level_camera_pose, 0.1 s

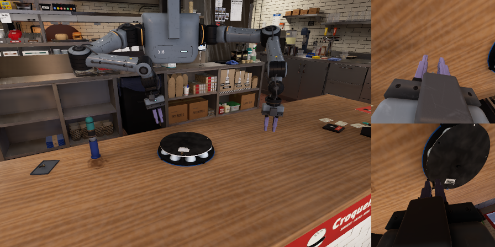R -136 421 1061, 20 97 -10, 94 -16 28, 13. L 418 450 1019, -2 100 -6, -97 0 24, 28. Base. Camera 597, 0 38 92, 100 0 0
R466605515520597490594484528013 L604612505498600494403500524028 B500500500

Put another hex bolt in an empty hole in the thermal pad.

R470611526515598487590491542000 L605613505
